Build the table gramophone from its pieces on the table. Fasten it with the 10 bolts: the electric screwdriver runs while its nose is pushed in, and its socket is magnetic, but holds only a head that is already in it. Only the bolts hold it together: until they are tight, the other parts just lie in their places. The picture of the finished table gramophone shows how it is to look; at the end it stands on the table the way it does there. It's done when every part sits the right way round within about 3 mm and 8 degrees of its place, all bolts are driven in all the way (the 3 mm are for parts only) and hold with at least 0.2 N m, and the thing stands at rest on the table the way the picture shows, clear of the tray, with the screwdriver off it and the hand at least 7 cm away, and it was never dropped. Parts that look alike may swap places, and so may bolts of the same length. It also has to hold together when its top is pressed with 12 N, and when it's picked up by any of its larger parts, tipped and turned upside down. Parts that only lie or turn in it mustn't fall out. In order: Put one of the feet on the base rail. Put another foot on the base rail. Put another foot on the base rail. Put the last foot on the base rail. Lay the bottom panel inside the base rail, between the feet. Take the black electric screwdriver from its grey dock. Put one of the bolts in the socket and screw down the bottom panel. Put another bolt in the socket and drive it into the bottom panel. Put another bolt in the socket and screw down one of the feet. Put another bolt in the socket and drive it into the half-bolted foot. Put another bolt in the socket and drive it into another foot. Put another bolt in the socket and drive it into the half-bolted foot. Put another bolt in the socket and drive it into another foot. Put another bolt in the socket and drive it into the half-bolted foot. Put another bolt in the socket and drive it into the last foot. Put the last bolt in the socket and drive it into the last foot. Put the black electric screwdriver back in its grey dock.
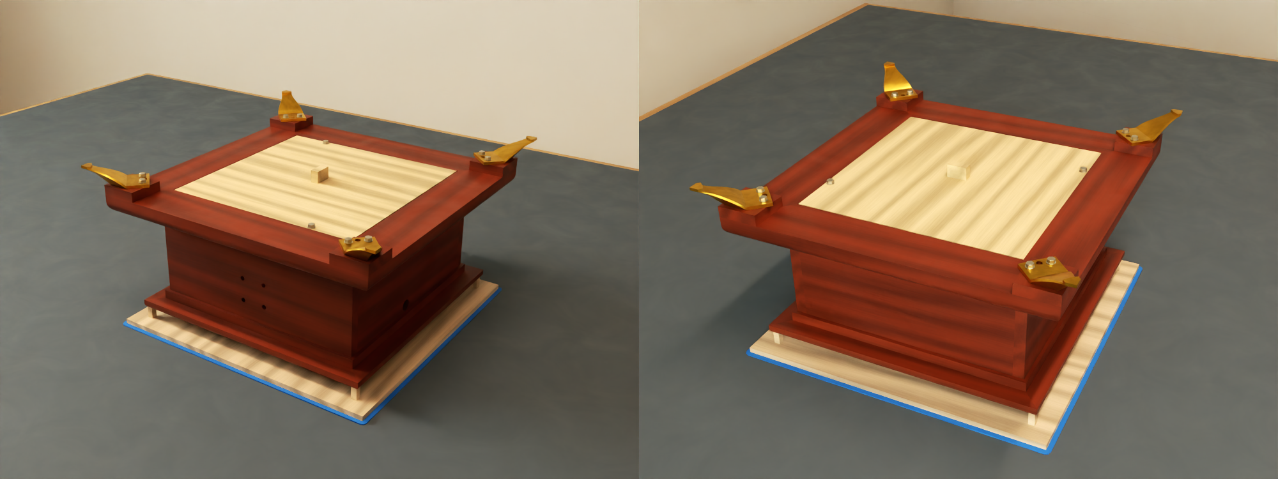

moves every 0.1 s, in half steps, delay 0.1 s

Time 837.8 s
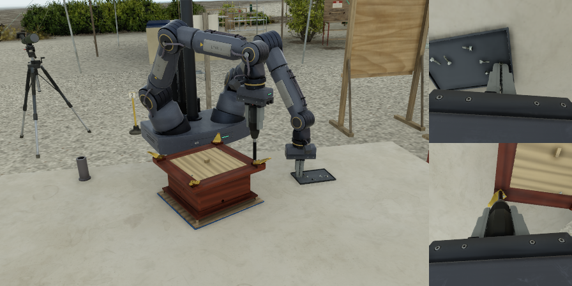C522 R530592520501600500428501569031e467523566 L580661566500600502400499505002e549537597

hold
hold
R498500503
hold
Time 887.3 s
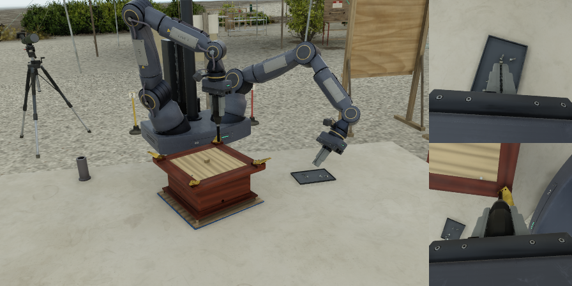C522 R501596571500600500428500569031e433504590 L595649565440576475461500592002e595551627

hold
hold
hold
hold
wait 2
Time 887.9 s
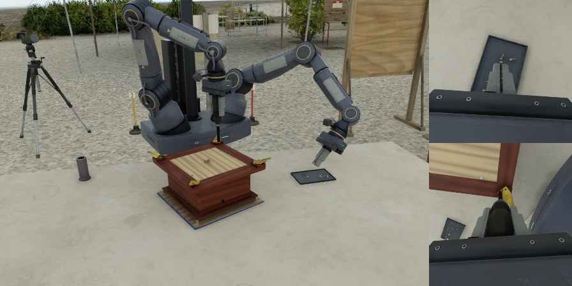C522 R501596571500600500428500569031e433504590 L595649565440576475461500592002e595551627

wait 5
R497506501
R497500501
R499488502
R502476501
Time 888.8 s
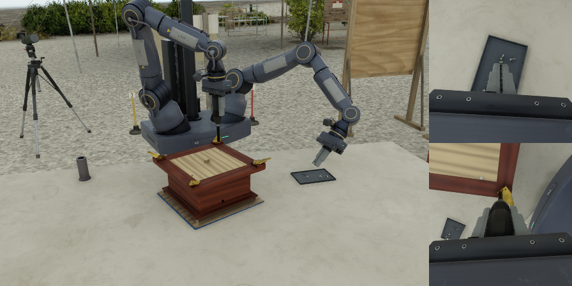C522 R501595571500600500428500569031e432504591 L595649565440576475461500592002e595551627

R513472498501500494500
R525474496503500490500
R541492489505500487500
R557508484507500483500
